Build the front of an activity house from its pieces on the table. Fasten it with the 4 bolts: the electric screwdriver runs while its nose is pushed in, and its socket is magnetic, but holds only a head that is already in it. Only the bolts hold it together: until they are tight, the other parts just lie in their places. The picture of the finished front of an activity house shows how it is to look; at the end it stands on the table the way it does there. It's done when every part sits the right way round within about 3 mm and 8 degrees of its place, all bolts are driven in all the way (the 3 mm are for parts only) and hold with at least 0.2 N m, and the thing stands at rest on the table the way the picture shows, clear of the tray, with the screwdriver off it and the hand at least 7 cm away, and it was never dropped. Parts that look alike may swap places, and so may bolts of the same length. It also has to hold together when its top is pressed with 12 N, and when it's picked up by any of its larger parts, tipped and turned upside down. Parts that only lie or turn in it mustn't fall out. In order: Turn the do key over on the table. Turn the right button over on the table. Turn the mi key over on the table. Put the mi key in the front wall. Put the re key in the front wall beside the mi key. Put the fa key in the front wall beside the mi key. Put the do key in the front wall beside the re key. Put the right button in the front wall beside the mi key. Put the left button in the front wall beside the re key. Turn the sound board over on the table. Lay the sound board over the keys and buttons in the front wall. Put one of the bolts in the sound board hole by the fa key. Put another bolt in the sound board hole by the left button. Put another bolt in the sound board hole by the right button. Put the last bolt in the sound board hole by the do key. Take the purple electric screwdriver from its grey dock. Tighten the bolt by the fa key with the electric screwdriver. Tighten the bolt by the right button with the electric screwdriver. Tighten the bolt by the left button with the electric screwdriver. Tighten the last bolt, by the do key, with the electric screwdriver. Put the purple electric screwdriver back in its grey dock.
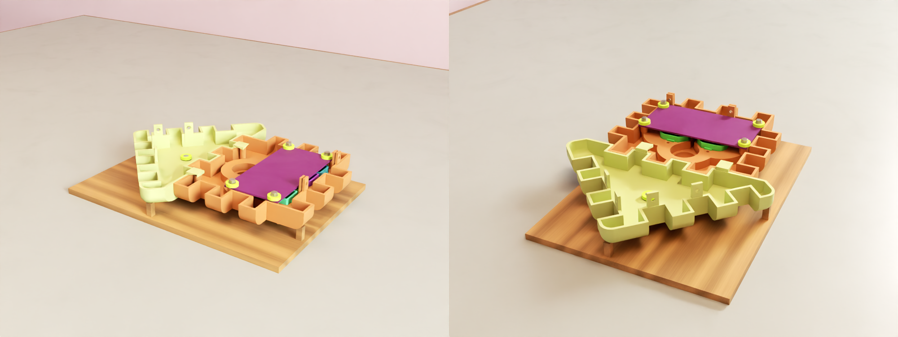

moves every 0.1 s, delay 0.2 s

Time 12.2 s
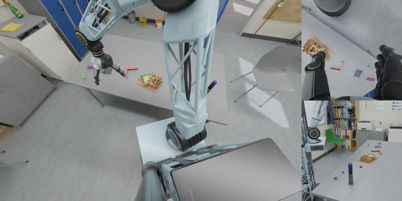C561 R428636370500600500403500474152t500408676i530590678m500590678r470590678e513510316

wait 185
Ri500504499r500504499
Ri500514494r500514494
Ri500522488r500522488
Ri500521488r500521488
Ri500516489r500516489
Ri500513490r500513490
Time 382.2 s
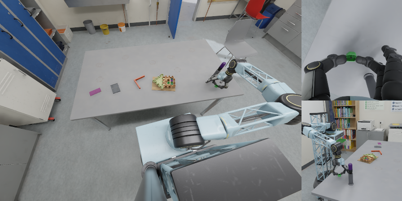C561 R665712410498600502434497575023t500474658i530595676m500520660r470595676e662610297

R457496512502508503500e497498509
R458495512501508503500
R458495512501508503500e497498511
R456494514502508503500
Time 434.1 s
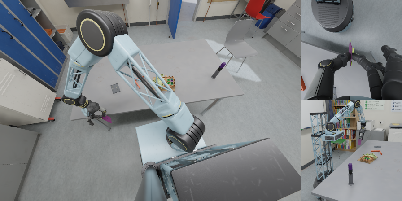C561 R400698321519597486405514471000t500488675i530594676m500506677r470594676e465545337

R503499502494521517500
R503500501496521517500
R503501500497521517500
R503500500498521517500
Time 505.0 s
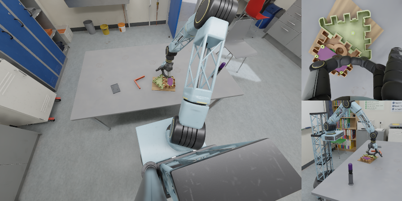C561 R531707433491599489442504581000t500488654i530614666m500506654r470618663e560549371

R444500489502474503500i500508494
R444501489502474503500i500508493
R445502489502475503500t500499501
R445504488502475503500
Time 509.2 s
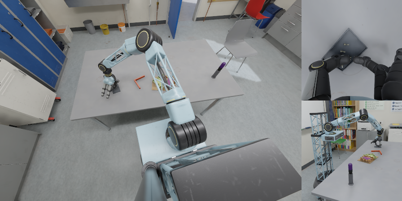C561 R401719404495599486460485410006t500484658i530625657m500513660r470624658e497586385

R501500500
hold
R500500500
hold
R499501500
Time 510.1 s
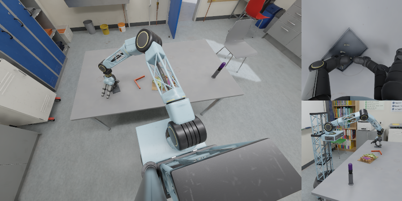C561 R401720404494599486460485410006t500484658i530625657m500513660r470624658e496587385

R500500500
hold
Rt500499501
hold
hold
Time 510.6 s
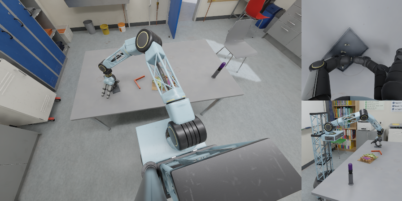C561 R401720404495599486460485410006t500484658i530625657m500513660r470624658e496587385

Rt500499501
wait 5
Rt500502500m500497500
Rt500505500m500495500
hold
Rt500504500m500495500
Rt500500499m500499499
Rt500501499i500496504m500496498r500498501
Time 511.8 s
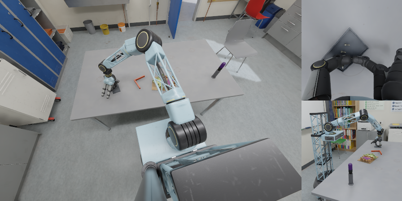C561 R401720404495599486460485410000t500488658i530625657m500510661r470624658e496587385

R500500500500499500500t500502499i500493506m500496498r500496504
R501499500500497500500i500493506r500495504
R502498500500494500500i500494505r500497503
R502499499500489500500i500495504r500497502
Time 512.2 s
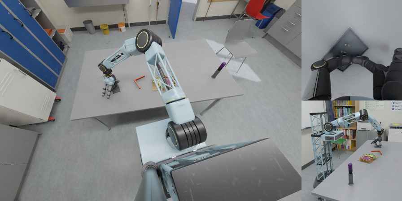C561 R401720404495599486461485409000t500488658i530619662m500508660r470619662e496587385

R502500499500485500500i500496503r500496503
R502501499499483500500r500498502
R502500499499482500500i500498501
R502500500500482500500i500498501
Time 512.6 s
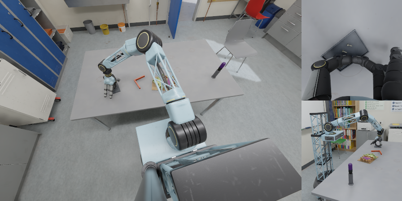C561 R402720404498599484481484403000t500489658i530614666m500508660r470612668e497589386

R502500499500483500500i500497502
R502500498500483500500i500496502
R502500499500483500500i500496502r500499500
R502500499500483500500i500497502
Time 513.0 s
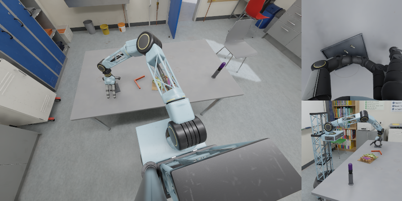C561 R403720403502599484508484402000t500489658i530611668m500508660r470615665e497591387

R503500498500483500500r500498501
R503499499501482500500r500495503
R502499499500482500500r500494504e501505502
R502500498500483500500
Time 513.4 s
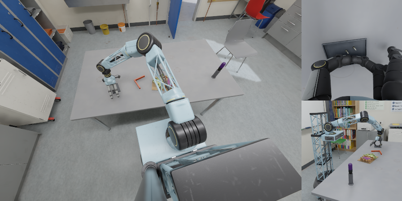C561 R405720403506599485534484407000t500489658i530608669m500508660r470613666e497593387

R503501498500483500500
R502499497500483500500
R502499498500483500500
R503500498500482500500
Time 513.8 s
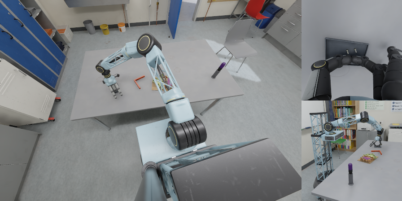C561 R406720402509599487557484419000t500489658i530608670m500508660r470608670e497594388

R502500498500484500500
R501500499500487500500
R501500500500491500500i500501499r500501499
Rt500499500i500506496m500500499r500507496
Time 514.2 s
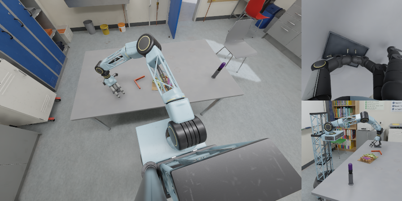C561 R406720402512599490575484435000t500489658i530608670m500508660r470608670e497595388

Rt500497500i500513490m500504500r500514490
Rt500496500i500515489m500505500r500515488
Rt500496500i500512491r500507494
Rr500505496
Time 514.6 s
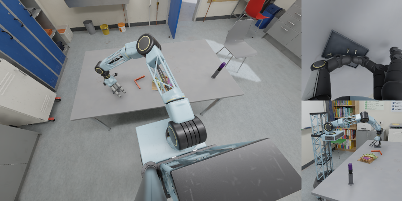C561 R407720402512599490577484438001t500487658i530619662m500511660r470619662e497595388

Rr500505496
hold
R500498499r500503497
R500494498
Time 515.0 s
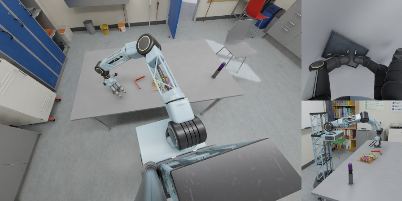C561 R407720402512599490577484438005t500484657i530623658m500513660r470623659e497595388

R499489497e501495499
R497484497r500504497
R495482497
R496484496i500502498r500503497
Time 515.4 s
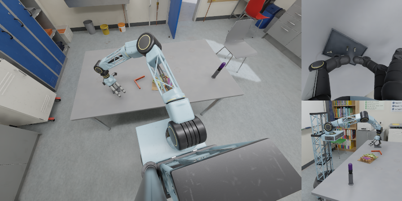C561 R406716400512599490577484438006t500484657i530623658m500513660r470622659e497592387

R497490497r500501499
R499496498
hold
R500500500
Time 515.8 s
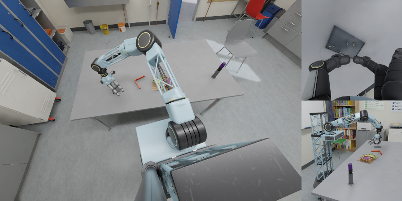C561 R404711399512599490577484438006t500484657i530623659m500513660r470625656e497589386

hold
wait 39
R501500501
R503502505500501499500
R506505509500502499500
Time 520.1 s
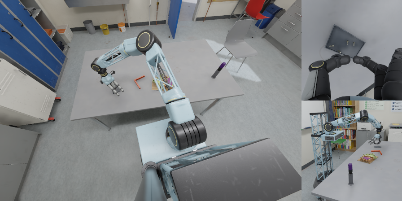C561 R404711399512599490577484438006t500484657i530623659m500513660r470625657e497589386

R508509515499503499500
R509511519498504498500e504516506
R507510516498503498500
R504507511499502499500
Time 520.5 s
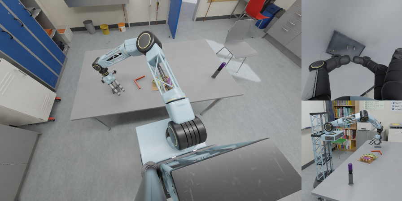C561 R407714404514598489574482435006t500484657i530623659m500513660r470625657e497594388

R502503505
hold
hold
hold
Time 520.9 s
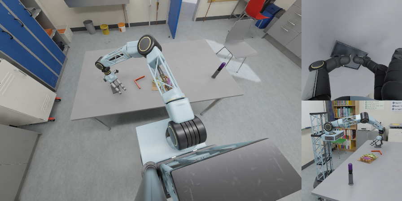C561 R409717408515598486572480434006t500484657i530623659m500513660r470625657e498596388

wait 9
R500500500500501500500
R500503500500505500500
R501507500500509500500
R501508500500508500500
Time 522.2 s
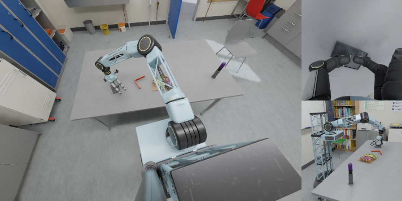C561 R409717408515598486571480433006t500484657i530623659m500513660r470625657e497596388

R501506500500505500500
R500504499
hold
R500500500
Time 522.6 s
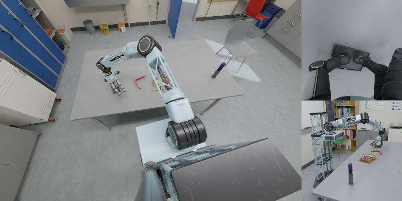C561 R409720408513598485564480426006t500484657i530623659m500513660r470625657e497598389

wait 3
R500501500
R501502501
R501502501
R500500500
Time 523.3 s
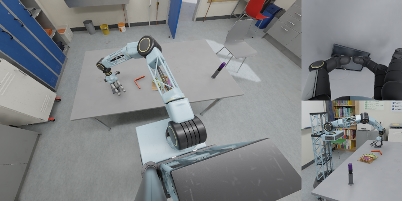C561 R409720408513598485564480426006t500484657i530623659m500513660r470625657e497598389

Rt500500501
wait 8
R501500500t500503500i500502498m500497500
Rt500505500m500495500
hold
